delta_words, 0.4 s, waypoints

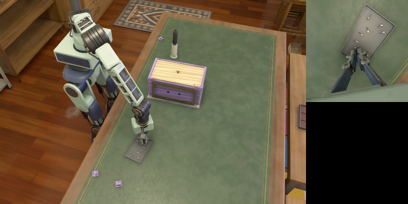R -57 1217 742, 0 100 0, -95 0 -32, 7. Base. Camera 2000, 0 77 64, 100 1 0

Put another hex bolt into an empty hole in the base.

R up 2 tipaway 0 close 7 B500500500
